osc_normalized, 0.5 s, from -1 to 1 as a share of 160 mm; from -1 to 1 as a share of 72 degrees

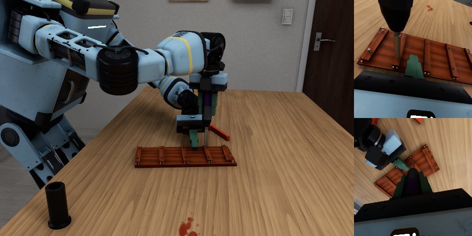R 568 -162 146, 1 0 -100, 98 -20 0, 30. L 532 -165 23, 17 -85 -50, -98 -19 -1, 0. Base. Camera 581 -1079 431, -11 94 -32, 99 12 1

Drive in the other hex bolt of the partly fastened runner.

[-0.001, -0.006, -0.005, 0.000, 0.000, 0.000, 1.00, 0.000, 0.000, 0.000, 0.000, 0.000, 0.000, 1.00, 0.000, 0.000, 0.000]
